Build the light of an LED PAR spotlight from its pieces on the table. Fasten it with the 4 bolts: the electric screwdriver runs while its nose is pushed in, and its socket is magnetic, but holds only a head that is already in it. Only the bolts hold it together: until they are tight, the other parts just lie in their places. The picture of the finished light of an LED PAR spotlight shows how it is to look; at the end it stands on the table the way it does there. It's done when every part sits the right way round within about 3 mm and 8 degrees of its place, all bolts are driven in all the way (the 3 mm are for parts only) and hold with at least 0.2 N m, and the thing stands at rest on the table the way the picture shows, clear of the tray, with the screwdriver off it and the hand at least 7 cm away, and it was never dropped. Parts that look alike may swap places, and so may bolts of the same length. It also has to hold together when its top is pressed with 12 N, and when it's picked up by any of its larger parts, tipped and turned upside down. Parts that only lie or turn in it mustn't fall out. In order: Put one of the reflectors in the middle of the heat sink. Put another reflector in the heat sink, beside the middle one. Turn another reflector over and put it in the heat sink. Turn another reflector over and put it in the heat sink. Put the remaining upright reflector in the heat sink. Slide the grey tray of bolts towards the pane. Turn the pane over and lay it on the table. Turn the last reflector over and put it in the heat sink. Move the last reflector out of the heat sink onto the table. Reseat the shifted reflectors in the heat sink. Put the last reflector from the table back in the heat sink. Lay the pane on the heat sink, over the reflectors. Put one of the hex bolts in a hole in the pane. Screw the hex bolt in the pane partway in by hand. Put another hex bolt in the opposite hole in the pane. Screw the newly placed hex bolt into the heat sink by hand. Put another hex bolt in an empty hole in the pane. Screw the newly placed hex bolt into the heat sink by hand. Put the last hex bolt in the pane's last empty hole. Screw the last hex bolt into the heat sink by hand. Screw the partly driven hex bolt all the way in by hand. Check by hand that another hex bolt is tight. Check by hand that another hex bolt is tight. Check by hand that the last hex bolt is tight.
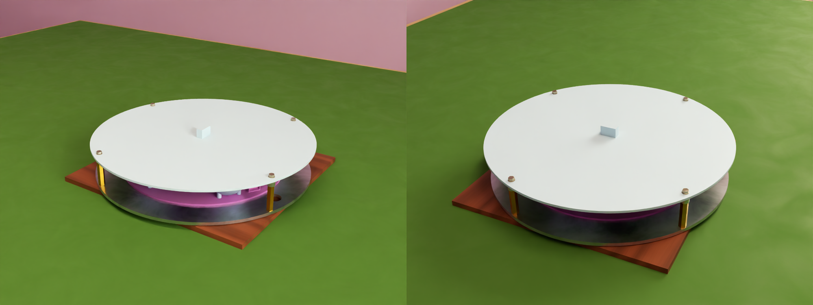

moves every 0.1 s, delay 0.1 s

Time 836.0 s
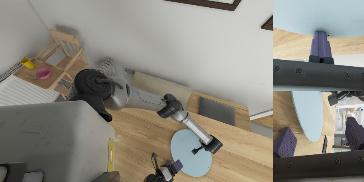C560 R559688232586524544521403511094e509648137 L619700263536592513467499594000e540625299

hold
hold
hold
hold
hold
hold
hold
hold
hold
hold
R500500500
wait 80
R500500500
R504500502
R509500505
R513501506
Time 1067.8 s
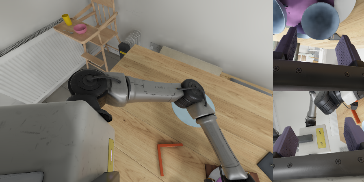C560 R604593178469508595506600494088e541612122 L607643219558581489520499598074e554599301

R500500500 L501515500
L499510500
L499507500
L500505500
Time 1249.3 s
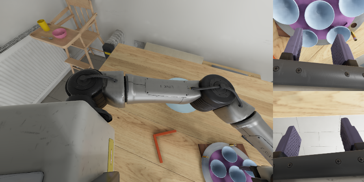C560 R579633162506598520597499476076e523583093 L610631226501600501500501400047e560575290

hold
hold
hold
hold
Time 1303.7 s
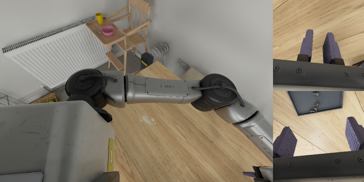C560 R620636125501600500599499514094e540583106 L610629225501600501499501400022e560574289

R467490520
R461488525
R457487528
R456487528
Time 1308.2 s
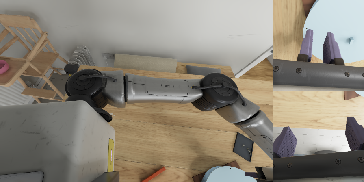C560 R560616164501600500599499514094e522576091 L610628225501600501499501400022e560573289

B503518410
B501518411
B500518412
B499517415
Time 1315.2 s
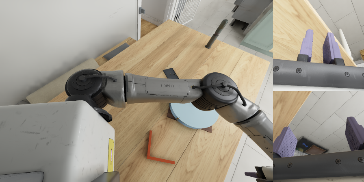C560 R560616163501600500599499514094e522576091 L610627225501600501499501400022e560573290

L494499512500499500540
L491498524500499500540
L487497535500498500540
L485497542500497500540
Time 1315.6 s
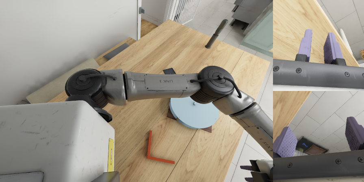C560 R560616163501600500599499514094e522576091 L607627234501600501501501400035e559572301

L484497546500497500540
L483497547500497501540
L483496547500497501540
L483496547500497501532
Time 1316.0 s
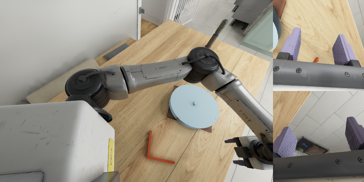C560 R560616164501600500599499514094e522576091 L600625253501600501505500400071e554571321

L482495548
L482495547500498500500
L482496545500497500500
L482497544500497501500
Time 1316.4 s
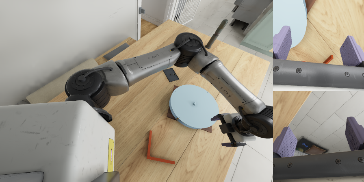C560 R560616164501600500599499514094e522576091 L592623273502600500509500400094e545570339

L482497545500497501500
L482497547500497500500
L482497547501497500500e468495535
Re500500500 L482499548501497501500
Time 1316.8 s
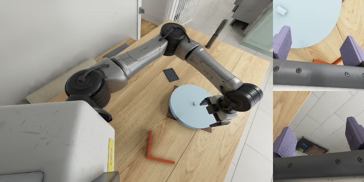C560 R560617164501600500599499514094e522576091 L585623292501600501513500401094e533570355

L482504548500497501500e465498531
Re501504500 L481509548500497500500
L482507548500497500500e462500527
Re500504500 L482510547
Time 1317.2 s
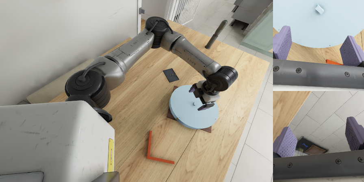C560 R560617164500600500599500514094e522575091 L577625312501600501517500401094e518570368

L483507547500498500500
L482511547500497500500
L483507545500497500500e464498517
L483508544500497500500
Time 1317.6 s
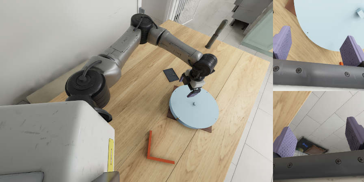C560 R560617163501600500599499514094e522576091 L570628331501600500521500402094e502571376

L482508545501497500500
L480509545501497500500
L481509546500497500500
L483508545500497500500
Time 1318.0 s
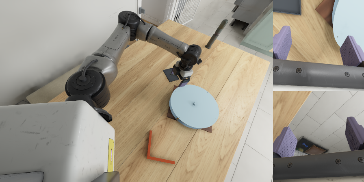C560 R560616163501600500599499514094e522576092 L563632350501600500525500403094e488571381

L484508545500497500500
L485507541
L487506532500498500500
L491504522
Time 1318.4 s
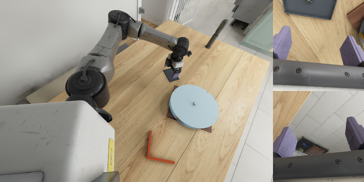C560 R560616164501600500599499514094e522576091 L557635366501600500528500404094e478571382

L496502511
hold
hold
hold
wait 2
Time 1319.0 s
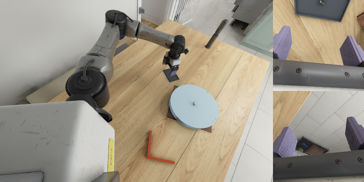C560 R560616163501600500599499514094e522576092 L555635369501600500528500404094e476571383

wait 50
L500500500500500500460
L501501500498497501460
L502502501494492502460
L503503502489487503500
L504505502485483504460
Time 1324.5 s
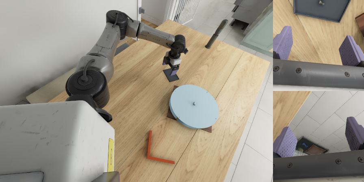C560 R560616163501600500599499514094e522576092 L556636369499600492538493408081e478571382

L505506502482479505460
L506506501480478506460
L506505502480478506461
L506505502480478507500
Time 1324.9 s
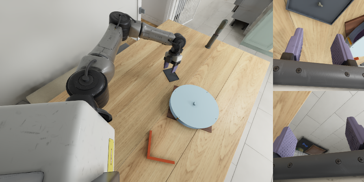C560 R560616163501600500599499514094e522576092 L558638370497594465565475428045e481573382

L506505501480478508500e511503498
L506505501481479510500
L506504502481481512500
L505504502480482514500
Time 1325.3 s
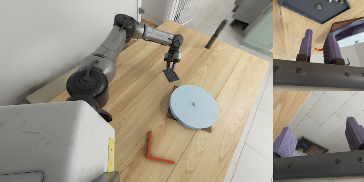C560 R560617164501600500599499514094e522576092 L561641371499580440586470459024e487576381

L505503503479483515500
L505504503480484516500
L506504503481485516500
L505504502482487515500
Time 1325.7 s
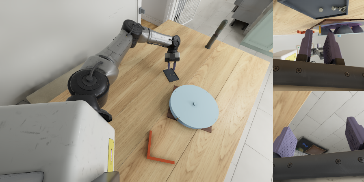C560 R560617164501600500599499514094e522576092 L563642372500559419598484489024e495582378

L504504502485489512500
L504505502489492509500
L503505502493494506500
L502505501495496504500
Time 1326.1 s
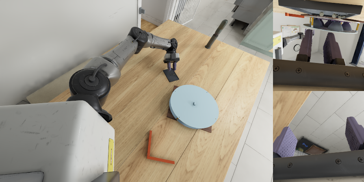C560 R560617163501600500599499514094e522576092 L565644373504544410600497503024e501588374

L500505500497498502500
L500505500498499501500
L501504500
L501504500
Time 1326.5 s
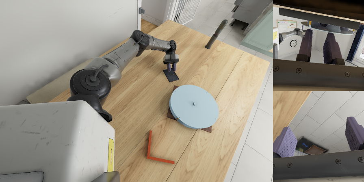C560 R560617163501600500599499514094e522576092 L565646373505541409600500505024e503590373

hold
hold
hold
hold
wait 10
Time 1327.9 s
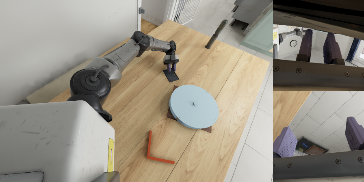C560 R560617163501600500599499514094e522576092 L565646373505541409600500505024e503590373

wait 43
L499502499500499500486
L498505498500497501500
L498506497500497501500
L499506498500498500500
L500504498
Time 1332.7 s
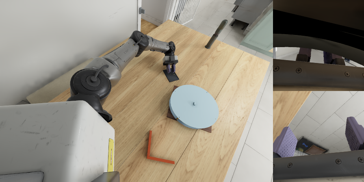C560 R560617163500600500599499514094e522576092 L564648372507542409600500508019e501591373

L500504498500499500500
L500503499
L500503500
L501502500
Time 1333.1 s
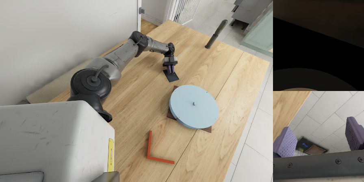C560 R560617163501600500599499514094e522576092 L564650372508541409600500509010e501591373

hold
L500501499
L499500500500500500490
L499500500
